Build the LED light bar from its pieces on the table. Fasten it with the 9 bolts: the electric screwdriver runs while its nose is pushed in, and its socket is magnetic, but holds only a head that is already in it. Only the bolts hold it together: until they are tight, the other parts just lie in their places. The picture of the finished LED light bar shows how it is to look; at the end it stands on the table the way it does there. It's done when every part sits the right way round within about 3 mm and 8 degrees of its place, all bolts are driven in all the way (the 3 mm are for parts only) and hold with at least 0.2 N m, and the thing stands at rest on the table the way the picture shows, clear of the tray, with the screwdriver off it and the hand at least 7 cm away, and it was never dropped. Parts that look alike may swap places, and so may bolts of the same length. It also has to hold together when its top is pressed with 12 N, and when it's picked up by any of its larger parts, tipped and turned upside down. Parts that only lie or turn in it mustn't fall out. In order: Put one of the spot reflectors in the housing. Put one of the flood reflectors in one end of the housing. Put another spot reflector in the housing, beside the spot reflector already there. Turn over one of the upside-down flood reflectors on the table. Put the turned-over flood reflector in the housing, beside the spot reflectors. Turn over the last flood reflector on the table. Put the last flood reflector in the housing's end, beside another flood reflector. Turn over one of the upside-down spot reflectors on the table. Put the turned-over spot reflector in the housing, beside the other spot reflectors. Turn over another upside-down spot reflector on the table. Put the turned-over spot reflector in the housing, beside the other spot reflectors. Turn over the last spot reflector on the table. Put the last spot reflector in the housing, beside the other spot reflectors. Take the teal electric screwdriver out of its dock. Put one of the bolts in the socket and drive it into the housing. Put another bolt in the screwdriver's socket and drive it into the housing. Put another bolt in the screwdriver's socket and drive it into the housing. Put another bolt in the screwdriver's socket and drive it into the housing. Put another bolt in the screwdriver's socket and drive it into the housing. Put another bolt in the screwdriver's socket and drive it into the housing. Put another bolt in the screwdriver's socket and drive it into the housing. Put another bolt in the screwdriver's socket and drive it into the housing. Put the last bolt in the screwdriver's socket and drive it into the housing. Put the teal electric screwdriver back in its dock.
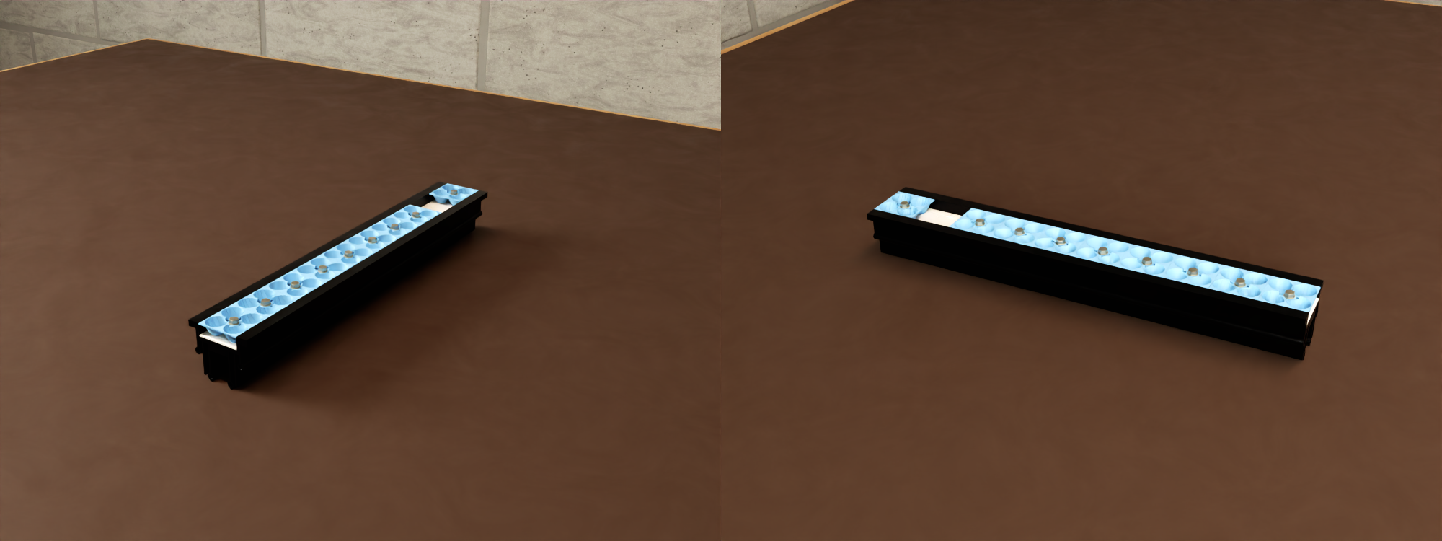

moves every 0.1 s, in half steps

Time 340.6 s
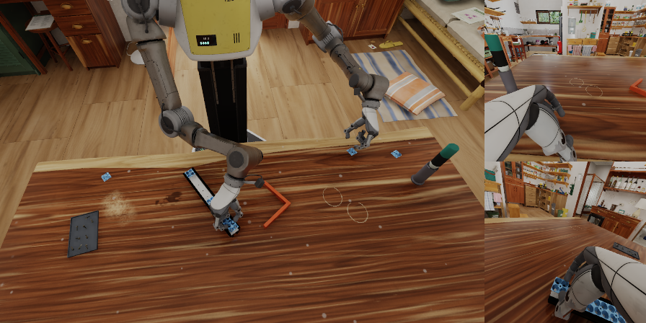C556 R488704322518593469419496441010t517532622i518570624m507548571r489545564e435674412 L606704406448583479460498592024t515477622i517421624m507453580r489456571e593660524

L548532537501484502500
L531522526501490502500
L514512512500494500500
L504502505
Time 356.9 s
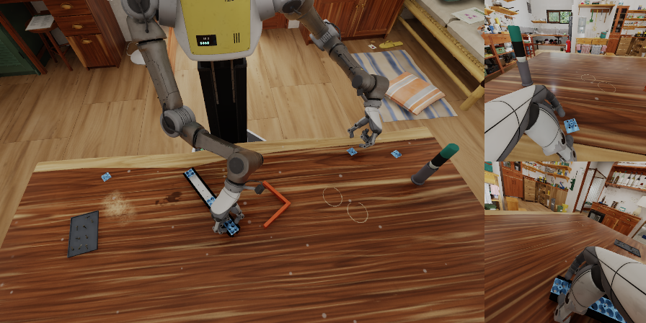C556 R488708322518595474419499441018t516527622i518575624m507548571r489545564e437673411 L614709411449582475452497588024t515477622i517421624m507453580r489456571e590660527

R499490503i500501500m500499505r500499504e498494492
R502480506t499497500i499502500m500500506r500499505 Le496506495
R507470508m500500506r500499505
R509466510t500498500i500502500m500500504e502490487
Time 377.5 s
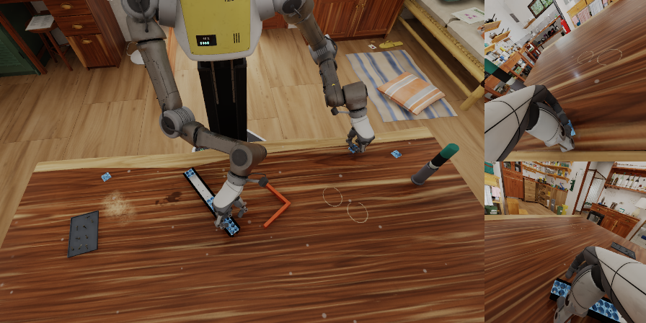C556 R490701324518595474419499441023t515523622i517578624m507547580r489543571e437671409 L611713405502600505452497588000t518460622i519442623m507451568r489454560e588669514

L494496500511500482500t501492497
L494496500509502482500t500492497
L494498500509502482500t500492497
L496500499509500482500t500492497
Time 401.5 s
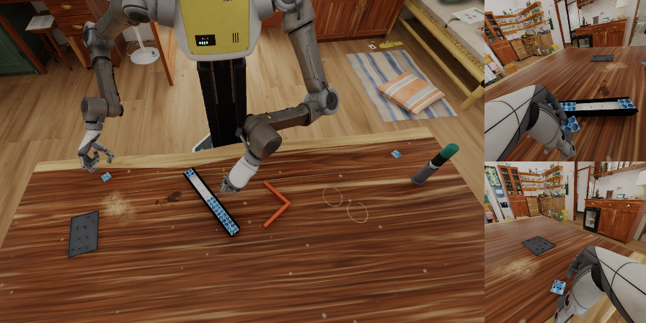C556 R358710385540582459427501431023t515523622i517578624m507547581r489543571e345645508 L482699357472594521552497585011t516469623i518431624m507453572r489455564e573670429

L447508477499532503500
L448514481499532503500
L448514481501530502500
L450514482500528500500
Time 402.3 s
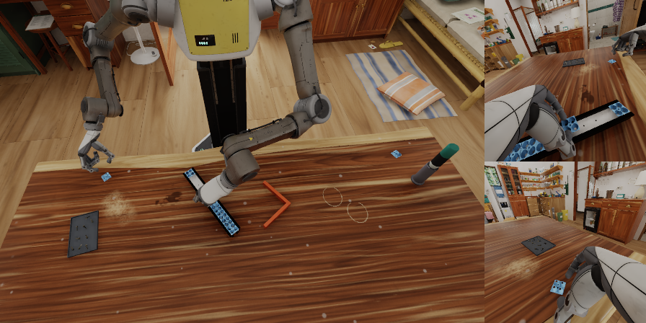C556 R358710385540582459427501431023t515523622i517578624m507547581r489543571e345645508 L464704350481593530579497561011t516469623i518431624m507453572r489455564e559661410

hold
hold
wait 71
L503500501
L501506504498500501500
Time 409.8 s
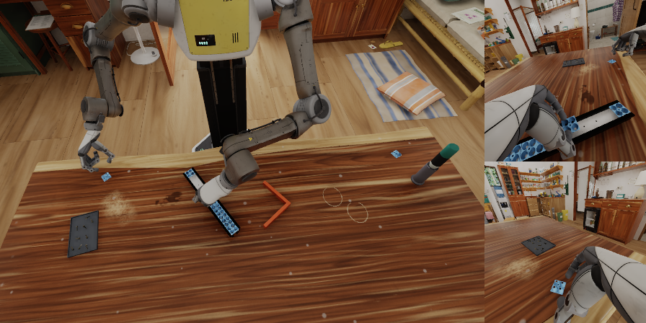C556 R358710385540582459427501431023t515523622i517578624m507547581r489543571e345645508 L464704350481593530579497561011t516469623i518431624m507453572r489455564e559661410

L501510504
L499514504498498501500
L501516502498498501500
L501512502
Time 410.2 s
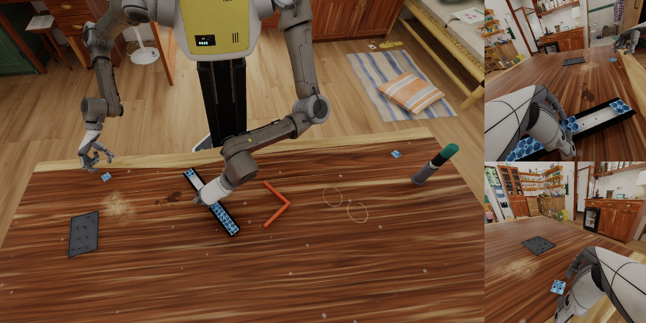C556 R358710385540582459427501431023t515523622i517578624m507547581r489543571e345645508 L464706350481594529579497561011t516469623i518431624m507453572r489455564e559662411

L501506502
hold
hold
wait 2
Lt500496498
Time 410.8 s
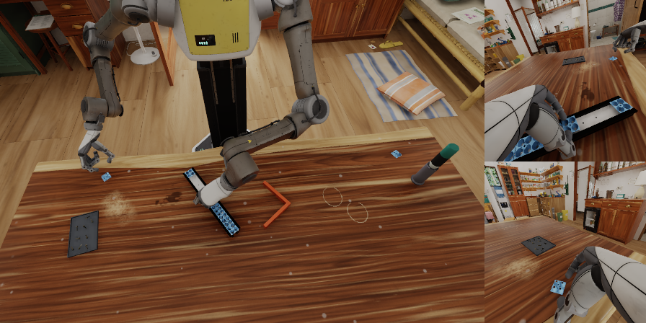C556 R358710385540582459427501431023t515523622i517578624m507547581r489543571e345645508 L464708350481594529579498561011t516469623i518431624m507453572r489455564e558663412

hold
hold
hold
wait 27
Li500504498
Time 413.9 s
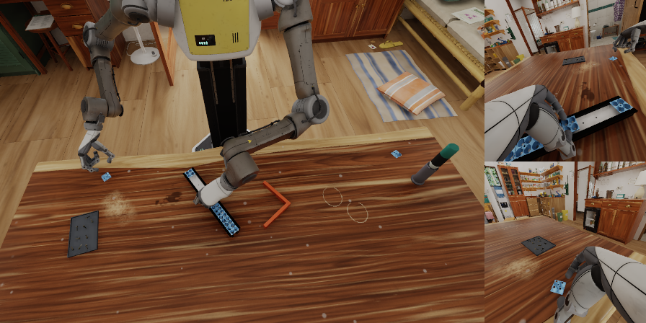C556 R358710385540582459427501431023t515523622i517578624m507547581r489543571e345645508 L464708350481594529579498561011t517469622i518431624m507453572r489455564e558663412

hold
hold
Lt500496500
hold
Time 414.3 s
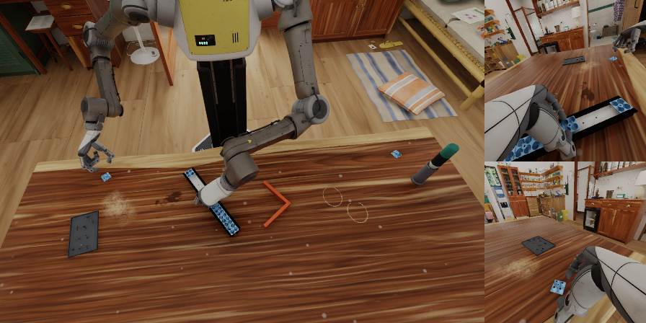C556 R358710385540582459427501431023t515523622i517578624m507547581r489543571e345645508 L464708350481594529579498561011t516469622i518431623m507453572r489455564e558663412

hold
Lt500496499
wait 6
Lt500496499
Lt500496499
Lt500496499
Lt500496499
Lt500496499
Lt500496499
Lt500496499
Lt500496499
Lt500496499
Lt500496499
Lt500496499
Lt500496499
Lt500496499i501504499
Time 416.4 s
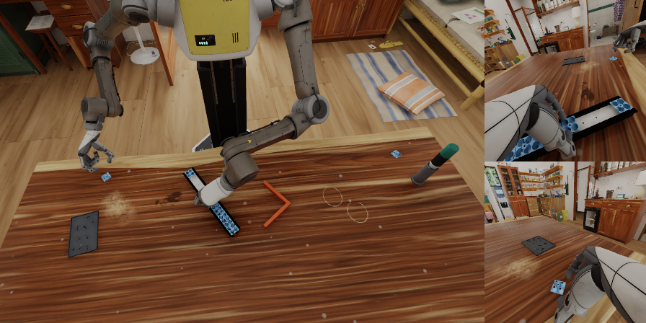C556 R358710385540582459427501431023t515523622i517578624m507547581r489543571e345645508 L464708350481594529579498561011t516469623i518431623m507453572r489455564e558663412

Lt500496499
Lt500496499
Lt500496499
Lt500496498
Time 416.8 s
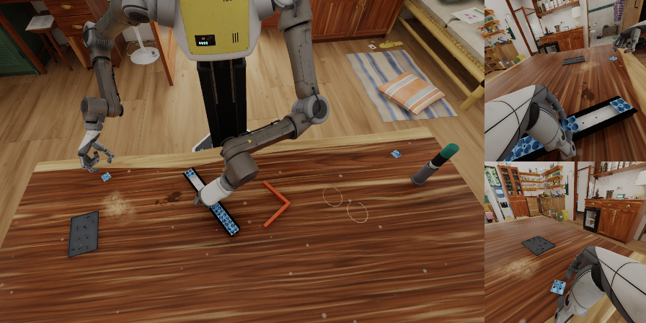C556 R358710385540582459427501431023t515523622i517578624m507547581r489543571e345645508 L464708350481594529579498561011t516469623i518431624m507453572r489455564e558663412

Lt500496498
Lt500496499
Lt499496499
Lt499496499
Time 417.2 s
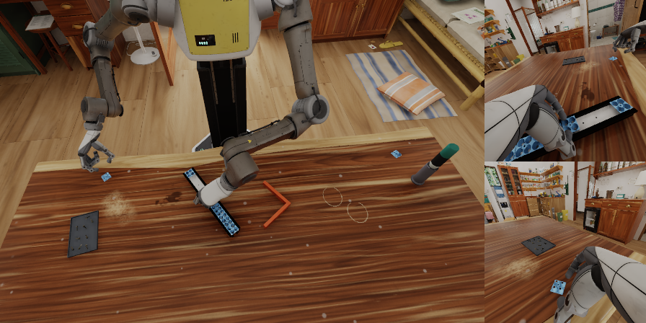C556 R358710385540582459427501431023t515523622i517578624m507547581r489543571e345645508 L464708350481594529579498561011t516469622i518431624m507453572r489455564e558663412

Lt500496499
Lt500496499
Lt500496499
Lt500496499
Lt500496499
Lt500496499
L503498503498500501500t500496499
Lt500496499
L503498503498498501500t500496499
L503498503496498501500t500496499
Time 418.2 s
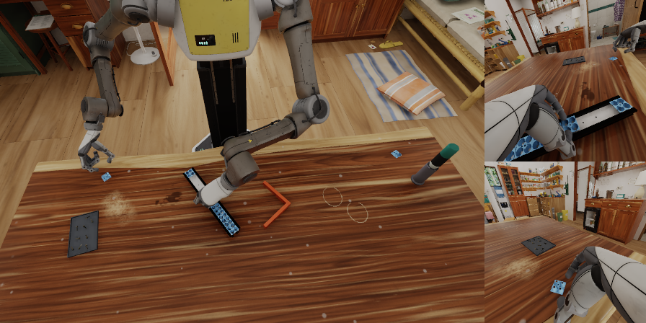C556 R358710385540582459427501431023t515523622i517578624m507547581r489543571e345645508 L464708350480594528579498562011t516469622i518431624m507453572r489455564e559663412

Lt500496499
Lt500496499
Lt500496499
Lt500496499
Lt500496499
Lt500496499
Lt500496499
Lt500496499
Lt500496499
Lt500496499
Lt500496499
Lt500496499
Lt500496499
Lt500496499
Lt500496499
Lt500496499
Lt500496499
Lt500496499
Lt500496499
Lt500496499
Lt500496499
Lt500496499
Lt500496499
Lt500496499
Lt500496499
Lt500496499
Lt500496499
Lt500496499
Lt500496499
Lt500496499
Lt500496499
Lt500496499
Lt500496499
Lt500496499
Lt500496499
Lt500496499
Lt500496499
Lt500496499
Lt500496499
Lt500496499
Lt500496499
Lt500496499
Lt500496499
Lt500496499
Lt500496499
Lt500496499
Lt500496499
Lt500496499
Lt500496499
Lt500496499
Lt500496499
Lt500496499
Lt500496499
Lt500496499
Lt500496499
Lt500496499
Lt500496499
Lt500496499
Lt500496499
Lt500496499
Lt500496499
Lt500496499
Lt500496499
Lt500496499
Lt500496499
Lt500496499i501505498
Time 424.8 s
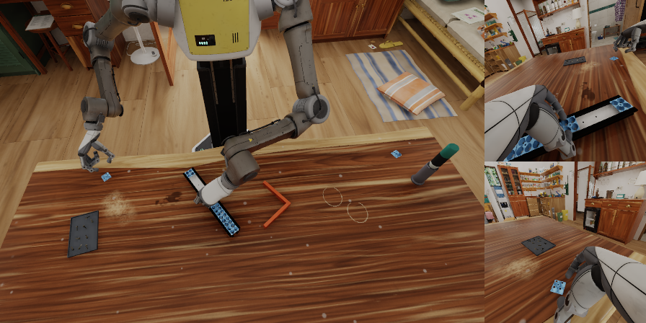C556 R358710385540582459427501431023t515523622i517578624m507547581r489543571e345645508 L464708350480594526578499562011t516469622i518431624m507453572r489455564e559663413

Lt500496499
Lt500496499
Lt500496499
Lt500496499
Lt500496499
Lt500496499
Lt500496499
Lt500496499
Lt500496499
Lt500496499
Lt500496499
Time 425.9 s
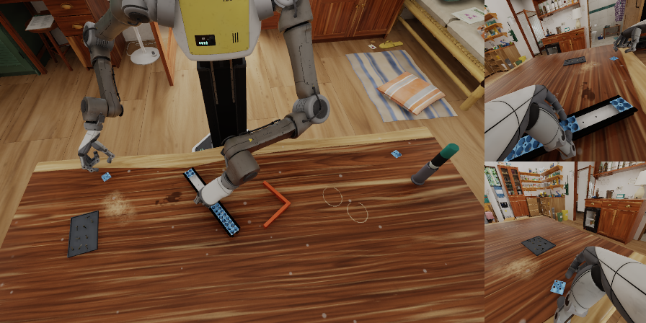C556 R358710385540582459427501431023t515523622i517578624m507547581r489543571e345645508 L464708350480594526578499562011t516469622i519432624m507453572r489455564e559663413

Lt500496499
Lt500497499i500503498
Lt500499500i500501500
Lt500501500i500499500
hold
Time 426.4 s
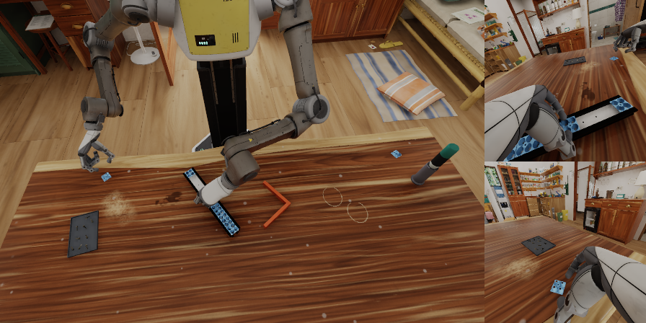C556 R358710385540582459427501431023t515523622i517578624m507547581r489543571e345645508 L464708350480594526578499562011t516469622i519431624m507453572r489455564e559663413

hold
hold
Lt500503500i500497500m500500502r500500502
Lt499504500i499495500m500500505r500501504
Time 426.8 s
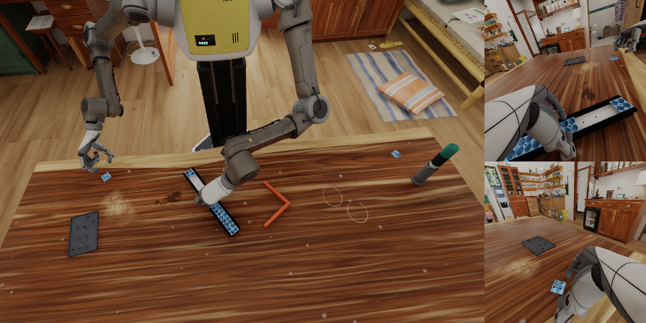C556 R358710385540582459427501431023t515523622i517578624m507547580r489543571e345645508 L464708350480594526578499562013t516470622i519430624m507453572r489455564e559663413

Li499495500m500500506r500501505
Lt500501500m500500505r500501505
Lt500501500
L503492503i500499500m500500502
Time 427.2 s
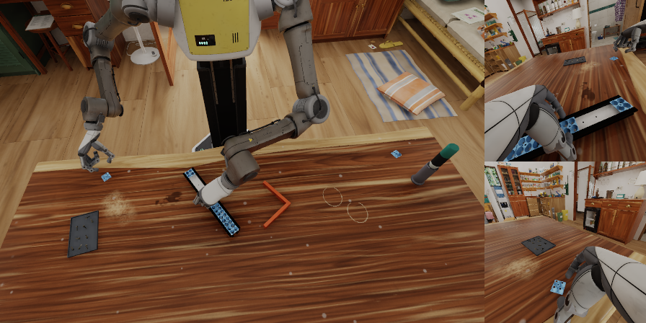C556 R358710385540582459427501431023t515523622i517578624m507547581r489543571e345645508 L464708350480594526578499562018t516473622i518425624m507453578r489457570e559663413

L504486505t500501500r500500501
L509474508t499503500i499497500
L514466512t500501500i499499500m500500501
L514468512t499503500i499497500
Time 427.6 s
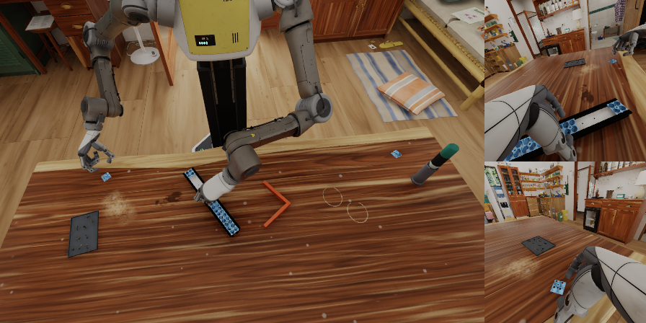C556 R358710385540582459427501431023t515523622i517578624m507547581r489543571e345645508 L466703352480594526578500562021t515475622i517423624m507453580r489456571e562663413

L511476509
L506486505
hold
hold
hold
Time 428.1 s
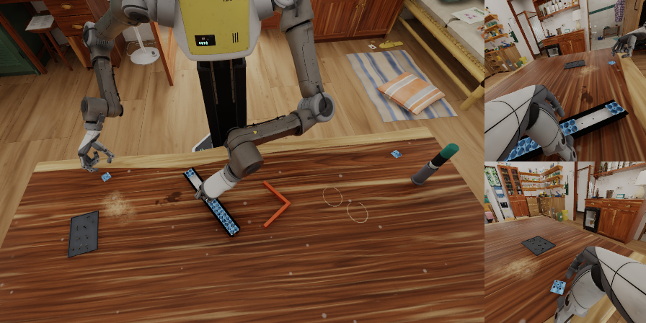C556 R358710385540582459427501431023t515523622i517578624m507547581r489543571e345645508 L467700353480594526578499562024t515477622i517421624m507453580r489456571e563662413

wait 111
R502498499t500501500i500499500
R501500496t500504499i500496499m500500499
R501504491t501509498i501491497m500500497r500500498
R503508482t501516496i502485494m500500496r500500497
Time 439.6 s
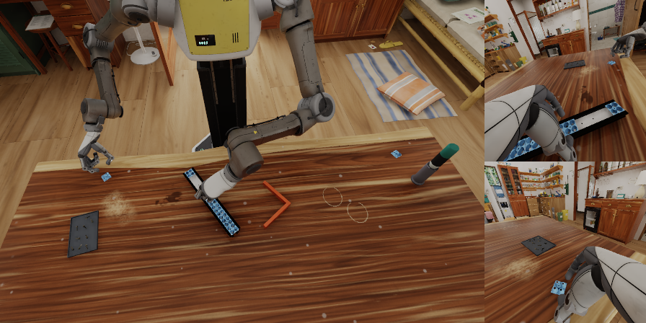C556 R358711384540582459427501431015t516529621i518572622m507547579r489543570e345646507 L467700353480594526578499562024t515477622i517421624m507453580r489456571e563662413

R503512478t501515496i502486495r500500497
R503514476t501518495i503484494m500500497r500500497
R502514480t500511498i501490498m500500497r500500497
R503512489t500512497i502489497m500500497r500500497
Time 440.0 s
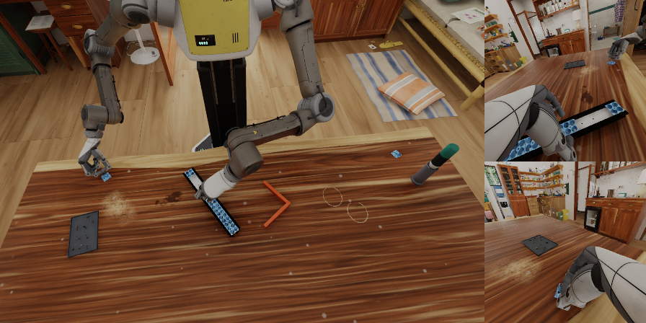C556 R358714379541582459427501431000t519545617i520557617m507547575r489543567e345650502 L467701352480594526578499562024t515477622i517421624m507453580r489456571e563662413

R501512496t500510498i501491498m500500497r500501497e496502487
R502508499t498492504i498508506m500500499r500500499
R500504500m500500506r500499506
Ri499507504r500499506
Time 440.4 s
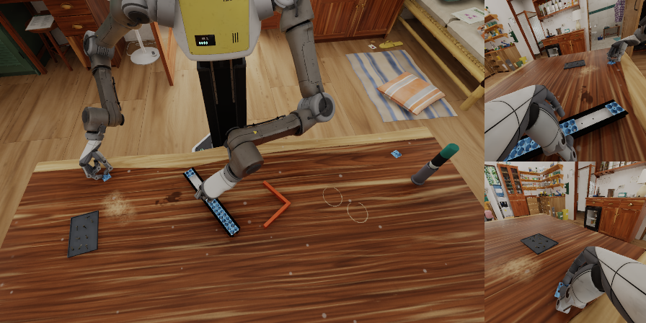C556 R358716378540582459427501431000t518541621i519562623m507547574r489543565e345650500 L467701353480594526578499562024t515477622i517421624m507453580r489456571e563662413

Rr500500506
Rm500500502
Rm500500502
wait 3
R503498501
R503500501
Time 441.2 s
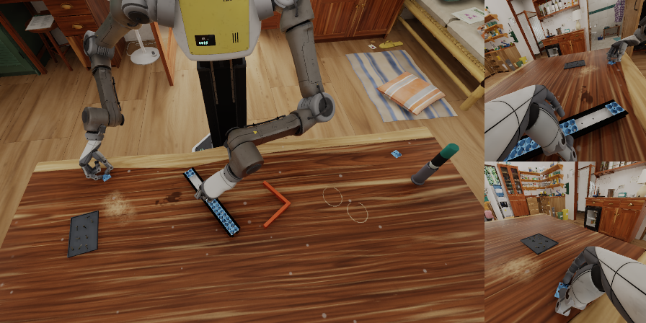C556 R358716378540582459427501431002t517537622i519564624m507547580r489543571e345650500 L467700353480594526578499562024t515477622i517421624m507453580r489456571e563662413

hold
R501500502
Rt500503500i500497500
Rt501504500i500495500
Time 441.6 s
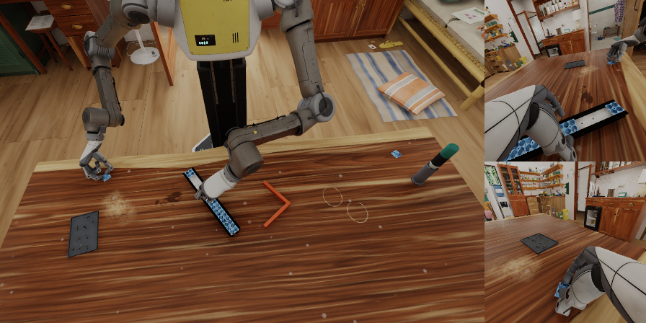C556 R358717378540582459427501431001t518538622i519563624m507547580r489543571e345651500 L467700353480594526578500562024t515477622i517421624m507453580r489456571e563662413

hold
Rt501505500i501495500
R501500502t501504500i501495500
Rt499500500i500499500
R503502501t500503499i500497498m500500499r500500499
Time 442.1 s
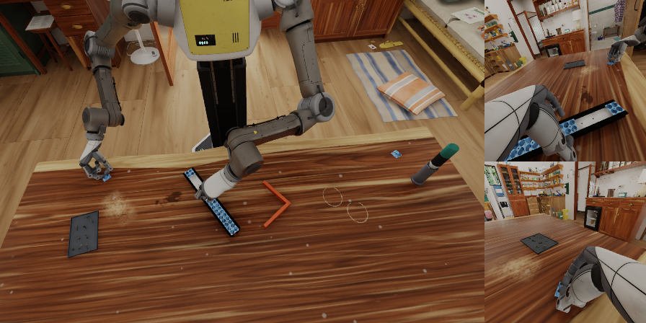C556 R358717378540582459427501431000t518541622i519559624m507547580r489543571e345651500 L467700353480594526578500562024t515477622i517421624m507453580r489456571e563662413

Rt501506497i501493495m500500497r500500497
Rt501509497i502491495m500500496
Rt501508497r500500497
Rt501509497m500500497r500500497
Rt501509497m500500497r500500497
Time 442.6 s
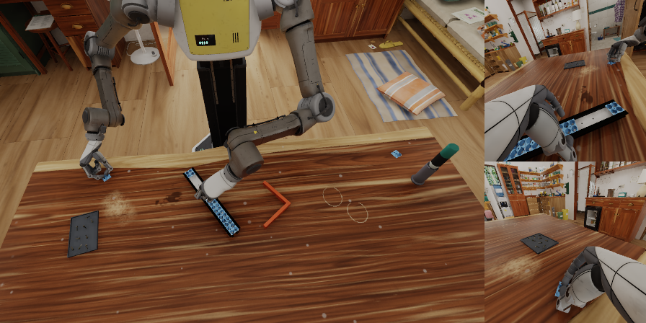C556 R358717378540582459427501431000t518541622i520559624m507547576r489543567e345651500 L467700353480594526578500562024t515477622i517421624m507453580r489456571e563662413

Rt501508497m500500497r500500497
Rt501508497m500500497r500501497
Rt501508497m500500497r500501497
Rt501508497m500500497r500501497e565562519
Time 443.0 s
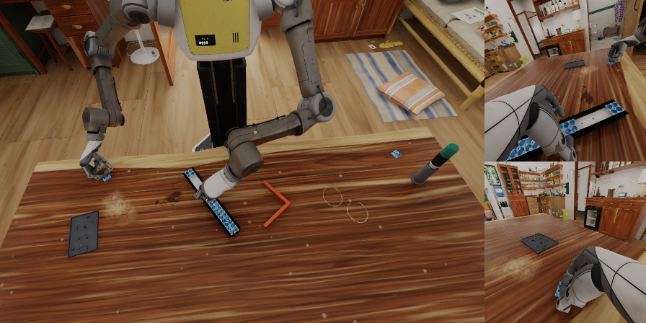C556 R358717378540582459427501431000t518541622i520559624m507547572r489544564e345651500 L467700353480594526578500562024t515477622i517421624m507453580r489456571e563662413

R501500502t501508497m500500497
Rm500501497r500501498
hold
R501496502500500500500r500502499
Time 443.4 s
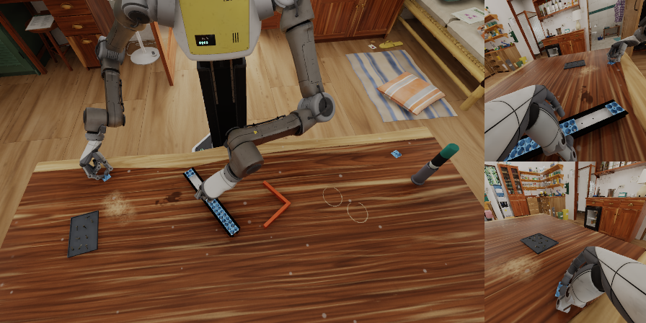C556 R358717378540582459427501431000t518541622i520559624m507548569r489545561e353658503 L467700353480594526578500562024t515477622i517421624m507453580r489456571e563662413

R503490501m500501499
R503486501
R501484504
hold
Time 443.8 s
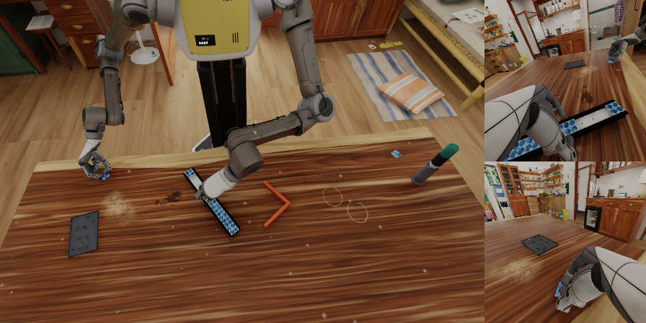C556 R358715379540582459427502431000t518541622i520559624m507549568r489547560e352657503 L467700353480594526578499562024t515477622i517421624m507453580r489456571e563662413

hold
hold
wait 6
R502496499503500501500
R501494497503500503500
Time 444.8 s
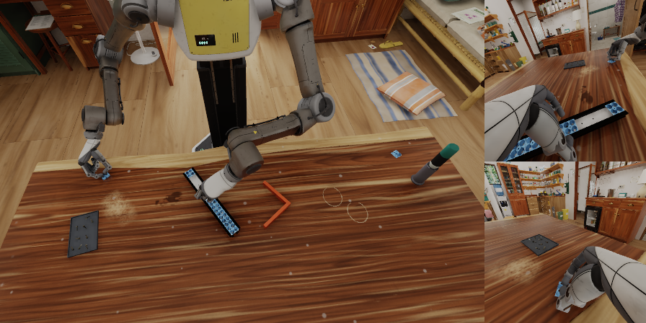C556 R358714378540582460427502431000t518541622i520559624m507549568r489547560e352657503 L467700353480594526578499562024t515477622i517421624m507453580r489456571e563662413

R501494497506500506500
R501494496511498509500t502508498
R498494494514498512500
R498492494515500514500
